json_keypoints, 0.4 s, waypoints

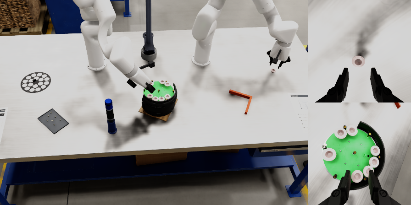R 448 -34 178, -5 55 -84, 82 50 27, 36. L 189 756 68, 0 0 -100, -60 -80 0, 44. Camera 1558 -116 1337, -65 7 -75, 8 100 2
{"right": {"points": [454.3, -99.9, 277.9, 425.0, -48.1, 170.0, 470.9, -20.4, 185.3]}, "left": {"points": [189.2, 756.1, 188.2, 170.2, 730.6, 68.2, 208.4, 781.7, 68.2]}}

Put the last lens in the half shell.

{"right": {"points": [454.3, -99.9, 277.9, 425.0, -48.2, 170.0, 470.9, -20.4, 185.2]}, "left": {"points": [157.9, 784.0, 163.4, 178.0, 728.1, 54.3, 216.5, 779.1, 54.0]}}
